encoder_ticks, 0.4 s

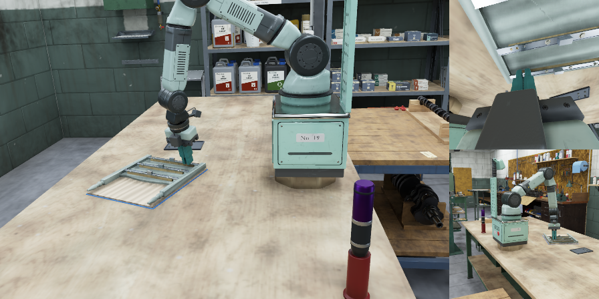R joints -6 52 0 117 -37 20 -28, 385 -38 805, -8 -22 -97, 94 -35 0, 6. Camera 81 1213 1284, 13 -93 -33, -99 -12 -5
1976,2644,2043,3385,1627,2278,1735,6

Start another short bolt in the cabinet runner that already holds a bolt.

1974,2649,2042,3382,1627,2275,1737,6
